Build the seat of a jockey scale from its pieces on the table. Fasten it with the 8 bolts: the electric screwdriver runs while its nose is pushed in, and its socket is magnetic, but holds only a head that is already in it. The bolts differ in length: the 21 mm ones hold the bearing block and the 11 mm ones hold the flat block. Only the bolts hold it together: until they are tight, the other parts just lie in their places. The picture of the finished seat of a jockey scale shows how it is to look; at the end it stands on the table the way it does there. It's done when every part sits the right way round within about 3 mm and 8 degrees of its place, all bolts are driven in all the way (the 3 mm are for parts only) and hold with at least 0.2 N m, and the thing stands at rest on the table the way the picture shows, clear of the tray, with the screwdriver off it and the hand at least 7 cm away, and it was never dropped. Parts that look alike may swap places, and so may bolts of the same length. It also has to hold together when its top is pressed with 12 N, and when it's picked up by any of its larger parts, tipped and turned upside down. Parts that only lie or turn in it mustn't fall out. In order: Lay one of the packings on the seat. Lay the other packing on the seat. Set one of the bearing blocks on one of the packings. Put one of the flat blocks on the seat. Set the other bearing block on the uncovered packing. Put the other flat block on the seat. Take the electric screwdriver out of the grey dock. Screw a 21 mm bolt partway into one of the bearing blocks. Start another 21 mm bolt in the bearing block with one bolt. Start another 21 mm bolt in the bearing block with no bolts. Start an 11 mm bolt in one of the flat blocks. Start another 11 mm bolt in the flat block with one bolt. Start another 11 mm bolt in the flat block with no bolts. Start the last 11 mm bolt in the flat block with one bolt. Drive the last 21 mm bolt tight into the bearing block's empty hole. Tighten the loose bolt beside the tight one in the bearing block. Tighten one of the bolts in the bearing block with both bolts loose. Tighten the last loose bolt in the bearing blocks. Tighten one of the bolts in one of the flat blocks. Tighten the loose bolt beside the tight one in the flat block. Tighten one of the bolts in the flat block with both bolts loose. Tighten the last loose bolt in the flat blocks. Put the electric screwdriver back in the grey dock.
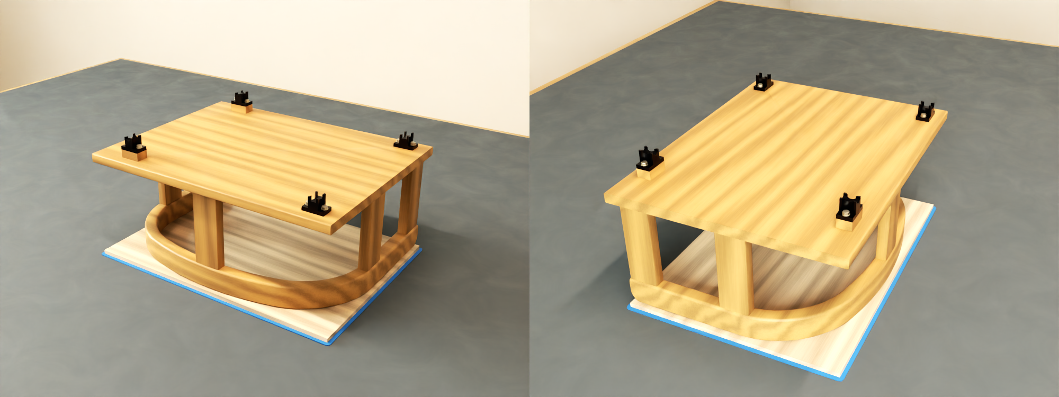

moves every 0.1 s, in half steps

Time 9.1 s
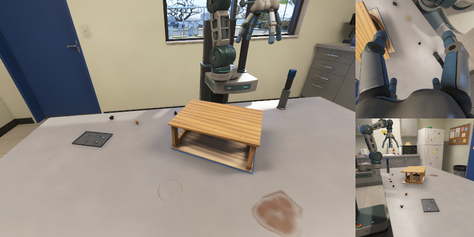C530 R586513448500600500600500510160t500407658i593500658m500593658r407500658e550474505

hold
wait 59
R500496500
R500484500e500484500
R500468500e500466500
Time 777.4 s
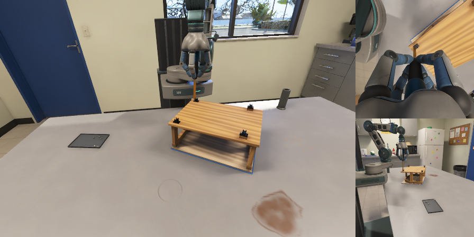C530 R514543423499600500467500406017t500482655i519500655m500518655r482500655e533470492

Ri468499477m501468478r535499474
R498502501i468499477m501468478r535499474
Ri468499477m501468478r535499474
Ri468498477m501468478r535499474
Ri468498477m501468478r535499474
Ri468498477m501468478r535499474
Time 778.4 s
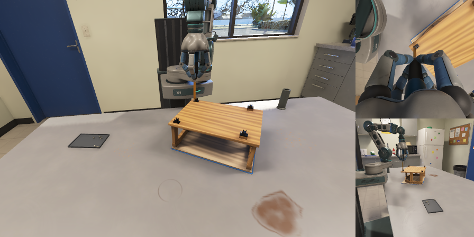C530 R513544423500600500467500406017t500482655i519500655m500518655r482500655e533470492

Ri468498477m501468478r535498474
Ri468498477m501468478r535498474
Ri468498477m501468478r535498474
Ri468498477m501468478r535498474
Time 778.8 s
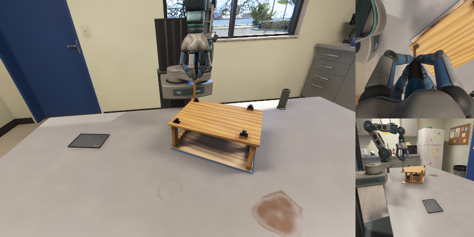C530 R513544423500600500467500406017t500482655i519500655m500518655r482500655e533470492

Ri468498477m501468478r535498474
Ri468498477m501468478r535498474
Ri468498477m501468478r535498474
Ri468498477m501468478r535498474
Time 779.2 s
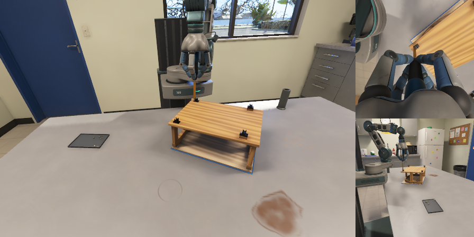C530 R513544423500600500467500406017t500482655i519500655m500518655r482500655e533470492

Ri468498477m501468478r535498474
Ri468498477m501468478r535498474
Ri468498477m501468478r535498474
Ri468498477m501468478r535498474
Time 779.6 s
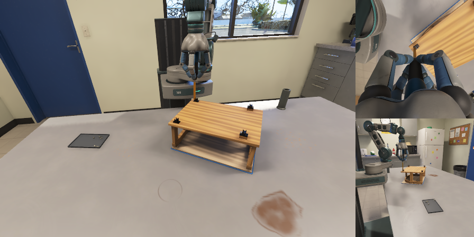C530 R513544423500600500467500406017t500482655i519500655m500518655r482500655e533470492

Ri468498477m501468478r535498474
Ri468498477m501468478r535498474
Ri468498477m501468478r535498474
R498502501i468498477m501468478r535498474
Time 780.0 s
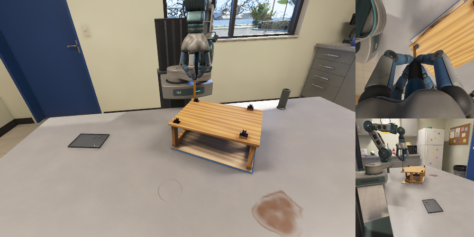C530 R513544423500600500467500406017t500482655i519500655m500518655r482500655e533470492

R500498500i468498477m501468478r535498474
R498490501i468498477m501468478r535498474
R498484501i468498477m501468478r535498474
R498476501i468498477m501468478r535498474
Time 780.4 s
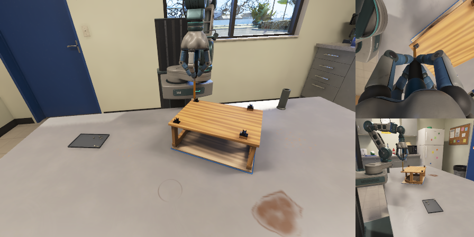C530 R513541424500600500467500406017t500482655i519500655m500518655r482500655e533470493

R499478502i468498477m501468478r535498474
R501484502i468498477m501468478r535498474
Ri468498477m501468478r535498474
Ri468498477m501468478r535498474
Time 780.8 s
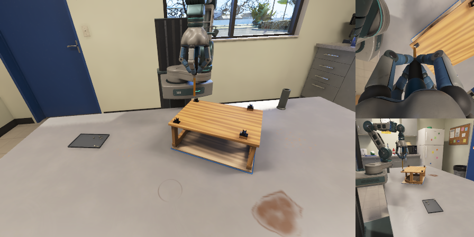C530 R513539424499600500467499406017t500482655i519500655m500518655r482500655e534470493

Ri468498477m501468478r535498474
Ri468498477m501468478r535498474
Ri468498477m501468478r535498474
Ri468498477m501468478r535498474
Ri468498477m501468478r535498474
Ri468498477m501468478r535498474
Ri468498477m501468478r535498474
Ri468498477m501468478r535498474
Ri468498477m501468478r535498474
Ri468498477m501468478r535498474
Ri468498477m501468478r535498474
Ri468498477m501468478r535498474
Ri468498477m501468478r535498474
Ri468498477m501468478r535498474
Ri468498477m501468478r535498474
Ri468498477m501468478r535498474
Ri468498477m501468478r535498474
Ri468498477m501468478r535498474
Ri468498477m501468478r535498474
Ri468498477m501468478r535498474
Ri468498477m501468478r535498474
Ri468498477m501468478r535498474
Ri468498477m501468478r535498474
Ri468498477m501468478r535498474
Ri468498477m501468478r535498474
Ri468498477m501468478r535498474
Ri468498477m501468478r535498474
Ri468498477m501468478r535498474
Ri468498477m501468478r535498474
Ri468498477m501468478r535498474
Ri468498477m501468478r535498474
Ri468498477m501468478r535498474
Ri468498477m501468478r535498474
Ri468498477m501468478r535498474
Ri468498477m501468478r535498474
Ri468498477m501468478r535498474
Ri468498477m501468478r535498474
R498496499i468498477m501468478r535498474
R496494499i468498477m501468478r535498474
R478490496500508500500i468498477m501468478r535498474
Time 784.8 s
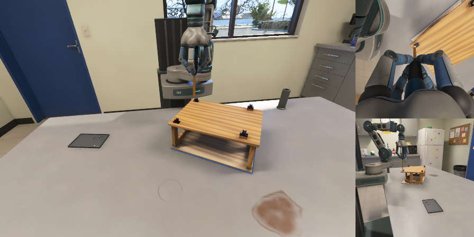C530 R513538424499600500467500406017t500482655i519500655m500518655r482500655e533470493

R454486492500518500500i468498477m501468478r535498474
R427488485500528500500i468498477m501468478r535498474
R405496478500536500500i468498477m502468478r535498474
R394500477500540500500i468498477m502468478r535498474
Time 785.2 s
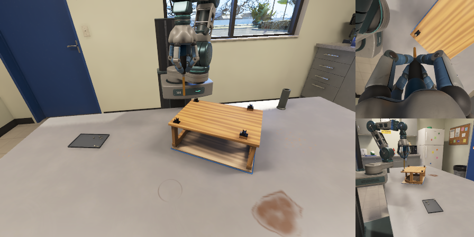C530 R498537421500600500449500414017t500482655i519500655m500518655r482500655e534469484

R392500477500542500500i468498477m502468478r535498474
R395498479500546500500i468498477m502468478r535498474
R397496478501550502500i468498477m502468478r535498474
R404496481499560502500i468498477m502468478r535498474
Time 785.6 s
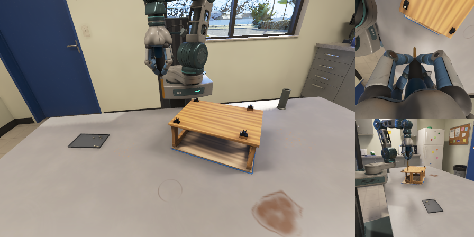C530 R475537416500600500423501436017t500482655i519500655m500518655r482500655e525465468

R410496483499572502500i468498477m502468478r535498474
R413498486499582502500i468498477m502468478r535498474
R415498486500588500500i468498477m502468478r535498474
R415498486500590500500i468498477m502468478r535498474
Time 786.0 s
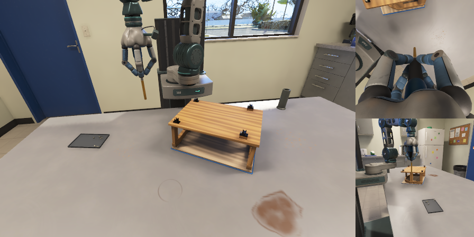C530 R456536413500600500400500491017t500482655i519500655m500518655r482500655e512463457

R415500486499590502500i468498477m502468478r535498474
R417502485499588502500i468498477m502468478r535498474
R419504485498586501500i468498477m502468478r535498474
R419518485498584501500i468498477m502468478r535498474
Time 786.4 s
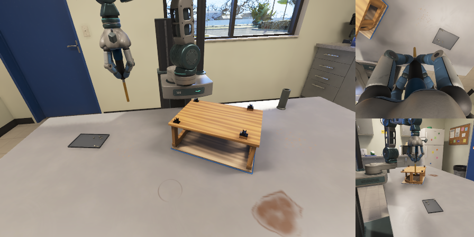C530 R438537410500600500416500555017t500482655i519500655m500518655r482500655e498463448

R422538486499580502500i468498477m502468478r535498474
R425556485501576502500i468498477m502468478r535498474
R429566482500572500500i468498477m502468478r535498474
R429572482499570502500i468498477m502468478r535498474
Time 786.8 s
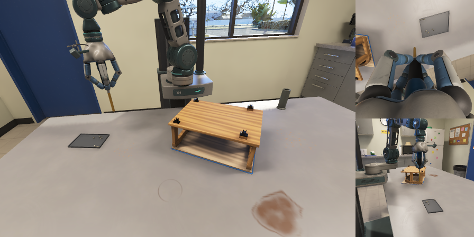C530 R421548407501600501461500592017t500482655i519500655m500518655r482500655e481466441

R427574483499570502500i468498477m502468478r535498474
R429574484499570502500i468498477m502468478r535498474
R429576484499568502500i468498477m502468478r535498474
R442568487499556502500i468498477m502468478r535498474
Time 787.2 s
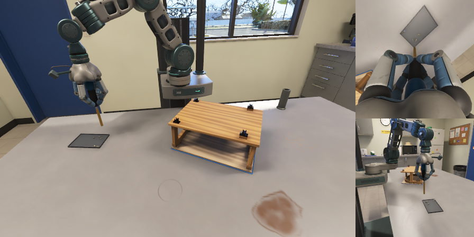C530 R405565403500600501513499599017t500482655i519500655m500518655r482500655e464474434

R460554490499540502500i468498477m502468478r535498474
R480534495499524502500i468498477m502468478r535498474
R495514497i468498477m502468478r535498474
R500502500i468498477m502468478r535498474
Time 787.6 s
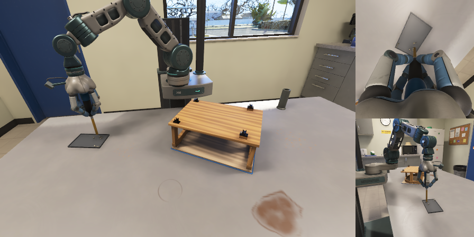C530 R399574402500600500533500594017t500482655i519500655m500518655r482500655e457478432

Ri468498477m502469478r535498474
Ri468498477m502469478r535498474
R502498499i468498477m502469478r535498474
Ri468498477m502468478r535498474
Ri468498477m502468478r535498474
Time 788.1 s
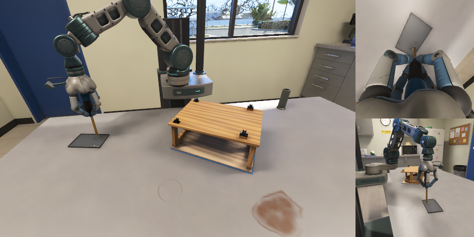C530 R399574402499600500532500595017t500482655i519500655m500518655r482500655e458478432

Ri468498477m502469478r535498474
Ri468498477m502469478r535498474
Ri468498477m502469478r535498474
Ri468498477m502469478r535498474
Ri468498477m502469478r535498474
Ri468498477m502469478r535498474
Ri468498477m502469478r535498474
Ri468498477m502469478r535498474
Ri468498477m502469478r535498474
Ri468498477m502469478r535498474
Ri468498477m502469478r535498474
Ri468498477m502469478r535498474
Ri468498477m502469478r535498474
Ri468498477m502469478r535498474
Ri468498477m502469478r535498474
Ri468498477m502469478r535498474
Ri468498477m502469478r535498474
Ri468498477m502469478r535498474
Ri468498477m502469478r535498474
Ri468498477m502469478r535498474
Ri468498477m502469478r535498474
Ri468498477m502469478r535498474
Ri468498477m502469478r535498474
Ri468498477m502469478r535498474
Ri468498477m502469478r535498474
Ri468498477m502469478r535498474
Ri468498477m502469478r535498474
Ri468498477m502469478r535498474
Ri468498477m502469478r535498474
Ri468498477m502469478r535498474
Ri468498477m502469478r535498474
Ri468498477m502469478r535498474
R499498498i468498477m502469478r535498474
R497498497i468498477m502469478r535498474
R492500494i468498477m502469478r535498474
R484504488i468498477m502469478r535498474
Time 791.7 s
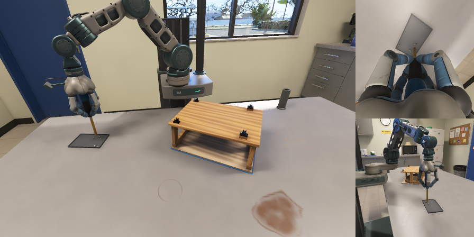C530 R398574401499600500532500595017t500482655i519500655m500518655r482500655e457479431

R479508485i468498477m502469478r535498474
R485508490i468498477m502469478r535498474
R493504496i468498477m502469478r535498474
Ri468498477m502469478r535498474
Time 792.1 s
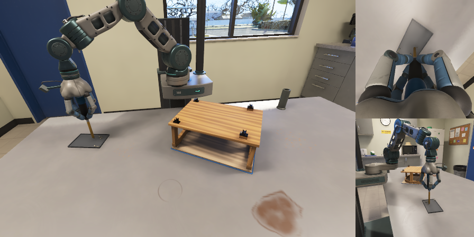C530 R395576399499600500532500595017t500482655i519500655m500518655r482500655e454481430

Ri468498477m502469478r535498474
Ri468498477m502469478r535498474
Ri468497477m502469478r535498474
Ri468497477m502469478r535498474
R500500500i468497477m502469478r535498474
R500502500i468497477m502469478r535498474
R500502500i468497477m502469478r535498474
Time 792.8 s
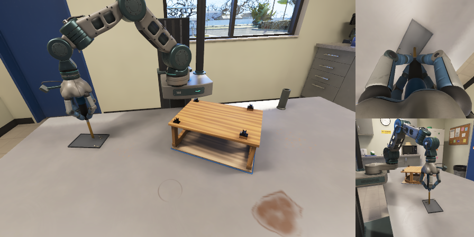C530 R395576399499600500532500595017t500482655i519500655m500518655r482500655e454481430

R501504502i468497477m502469478r535498474
Ri468497477m502469478r535498474
R500502500i468497477m502469478r535498474
Ri468497477m502469478r535498474
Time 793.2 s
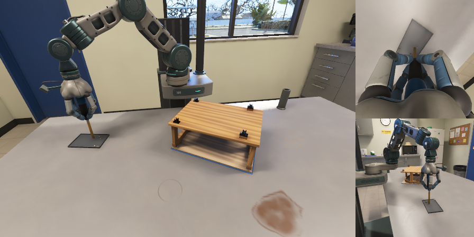C530 R395576399499600500532500595017t500482655i519500655m500518655r482500655e453481430

R500502500i468497477m502469478r535498474
Ri468497477m502469478r535498474
Ri468497477m502469478r535498474
Ri468497477m502469478r535498474
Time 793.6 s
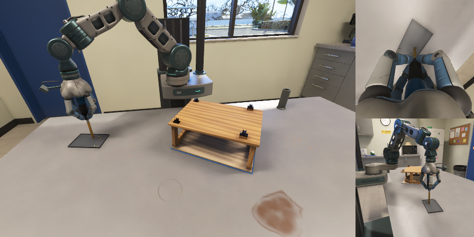C530 R395576399499600500532500595017t500482655i519500655m500518655r482500655e453481430

Ri468497477m502469478r535498474
Ri468497477m502469478r535498474
Ri468497477m502469478r535498474
Ri468497477m502469478r535498474
Ri468497477m502469478r535498474
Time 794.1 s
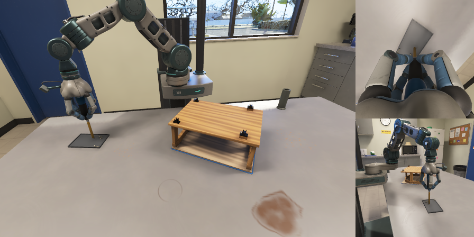C530 R395576399499600500532500595017t500482655i519500655m500518655r482500655e453481430

Ri468497477m502469478r535498474
Ri468497477m502469478r535498474
R496502499499490498500i468497477m502469478r535498474
R491502496499474498500i468497477m502469478r535498474
R481504493500454500500i468497477m502469478r535498474
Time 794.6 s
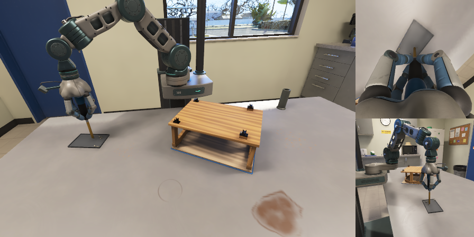C530 R394576399500600500524500597017t500482655i519500655m500518655r482500655e452481430

R476504488500434500500i468497477m502469478r535498474
R474502486500422500500i468497477m502469479r535498474
R472498487500418500500i468497477m502469478r535497474
R472496487500420500500i468497477m502469478r535497474
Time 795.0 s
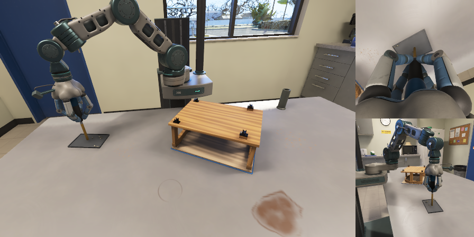C530 R389577396500600500469500595017t500482655i519500655m500518655r482500655e447484428

R472498487500420500500i468497477m502469478r535497474
R471498485500420500500i468497477m502469479r535497474
R473498485498420501500i468497477m502469479r535497474
R471498485498420501500i468497477m502469478r535497474
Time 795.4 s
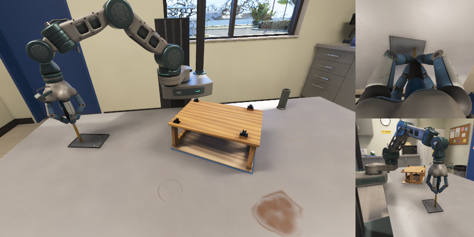C530 R382576393500600500421500561017t500482655i519500655m500518655r482500655e441486427

R472498487500420500500i468497477m502469478r535497474
R474498486501428502500i468497477m502469478r535497474
R477500485498440501500i468497477m502469479r535497474
R482498486498460501500i468497477m502469479r535497474
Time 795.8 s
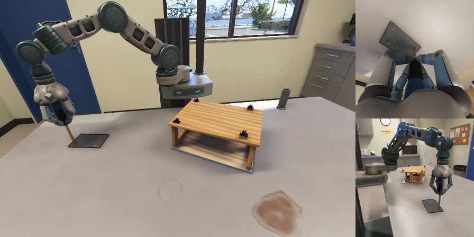C530 R377577390500600500401500512017t500482655i519500655m500518655r482500655e435489426

R487498489500482500500i468497477m502469479r535497474
R494494491i468497477m502469479r535497474
R497486497i468497477m502469479r535497474
R499484498i468497477m502469479r535497474
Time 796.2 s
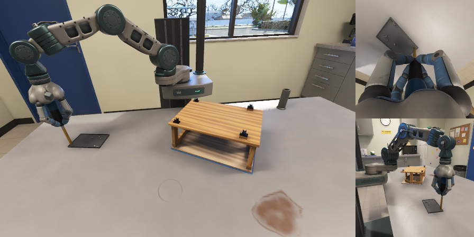C530 R374576388500600501400500503017t500482655i519500655m500518655r482500655e433491425

R502486499i468497477m502469479r535497474
R502492501499504502500i468497477m502469479r535497474
R504496507497512503500i468497477m502469479r535497474
R509496512491530506500i468497477m502469479r535497474
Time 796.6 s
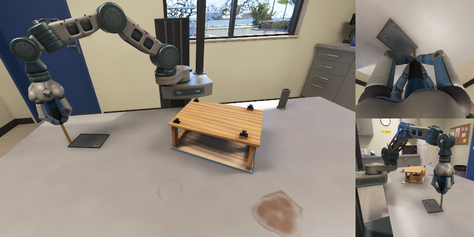C530 R375574388499600499400499508017t500482655i519500655m500518655r482500655e435489426

R516496521486552510500i468497477m502469479r535497474
R521496523480566510500i468497477m502469479r535497474
R521498525475570509500i468497477m502469479r535497474
R519500524475568507500i468497477m502469479r535497474
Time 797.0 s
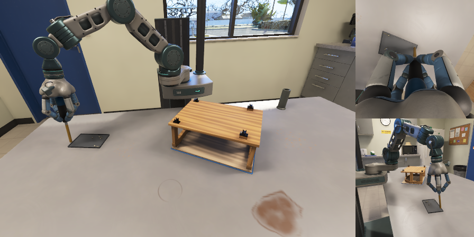C530 R378574393489599488414496551017t500482655i519500655m500518655r482500655e444481432

R521502523472568505500i468497477m502469479r535497474
R523504523469568502500i468497477m502469479r535497474
R523504523469566500500i468497477m502469479r535497474
R520506521466564497500i468497477m502469479r535497474
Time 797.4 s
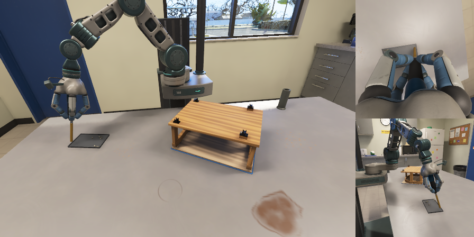C530 R382575397476594475450510586017t500482655i519500655m500518655r482500655e454476438

R522508521464564495500i468497477m502469479r535497474
R523510525465552499500i468497477m502469479r535497474
R526514528465534508500i468497477m502469479r535497474
R529522531466518513500i468497477m502469479r535497474
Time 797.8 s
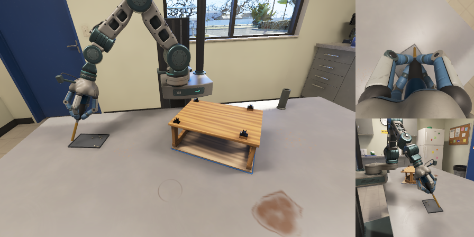C530 R387578402464585462484535592017t500482655i519500655m500518655r482500655e460473444

R530530533468506521500i468497477m502469479r535497474
R529534531469500525500i468497477m502469479r535497474
R529536529468498527500i468497477m502469479r534497474
R524538529470500527500i468497477m502469479r534497474
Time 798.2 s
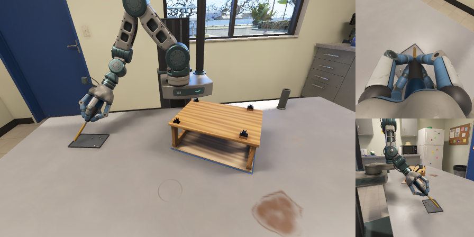C530 R394584408449566444479553582017t500482655i519500655m500518655r482500655e453478454

R518540526472500526500i468497477m502469479r534497474
R513534519477500521500i468497477m502469479r534497474
R508524512485500512500i468497477m502469479r534497474
R504512505491500506500i468497477m502469479r534497475
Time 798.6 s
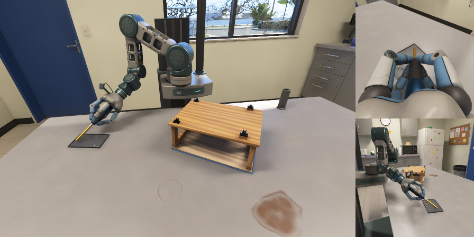C530 R396591412440548436471562573017t500482655i519500655m500518655r482500655e443498469

Ri468497477m502469479r534497475
Ri468497477m502469479r534497475
R502500499i468497477m502469479r534497474
Ri468497477m502469479r534497474
R500500500i468497477m502469479r534497475
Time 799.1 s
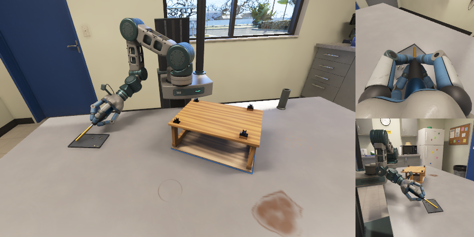C530 R396592412440546435470563572017t500482655i519500655m500518655r482500655e443500470

Ri468497477m502469479r534497475
Ri468497477m502469479r534497475
Ri468497477m502469479r534497475
Ri468497477m502469479r534497475
Ri468497477m502469479r534497475
Ri468497477m502469479r534497475
Ri468497477m502469479r534497475
Ri468497477m502469479r534497475
Ri468497477m502469479r534497475
Ri468497477m502469479r534497475
Ri468497477m502469479r534497475
Ri468497477m502469479r534497475
Ri468497477m502469479r534497475
Ri468497477m502469479r534497475
Ri468497477m502469479r534497475
Ri468497477m502469479r534497475
Ri468497477m502469479r534497475
Ri468497477m502469479r534497475
Ri468497477m502469479r534497475
Ri468497477m502469479r534497475
Ri468497477m502469479r534497475
Ri468497477m502469479r534497475
Ri468497477m502469479r534497475
Ri468497477m502469479r534497475
Ri468497477m502469479r534497475
Ri468497477m502469479r534497475
Ri468497477m502469479r534497475
Ri468497477m502469479r534497475
Ri468497477m502469479r534497475
Ri468497477m502469479r534497475
Ri468497477m502469479r534497475
Ri468497477m502469479r534497475
Ri468497477m502469479r534497475
Ri468497477m502469479r534497475
Ri468497477m502469479r534497475
Ri468497477m502469479r534497475
Ri468497477m502469479r534497475
Ri468497477m502469479r534497475
Ri468497477m502469479r534497475
Ri468497477m502469479r534497475
Ri468497477m502469479r534497475
Ri468497477m502469479r534497475
Ri468497477m502469479r534497475
Ri468497477m502469479r534497475
Ri468497477m502469479r534497475
Ri468497477m502469479r534497475
Ri468497477m502469479r534497475
Ri468497477m502469479r534497475
Ri468497477m502469479r534497475
Ri468497477m502469479r534497475
Ri468497477m502469479r534497475
Ri468497477m502469479r534497475
Ri468497477m502469479r534497475
Ri468497477m502469479r534497475
Ri468497477m502469479r534497475
Ri468497477m502469479r534497475
Ri468497477m502469479r534497475
Ri468497477m502469479r534497475
Ri468497477m502469479r534497475
Ri467497477m502469479r534497475
Ri467497477m502469479r534497475
Ri468497477m502469479r534497475
Ri468497477m502469479r534497475
Ri468497477m502469479r534497475
R500496500502500499500i467497477m502469479r534497475
R502492499503500497500i467497477m502469479r534497475
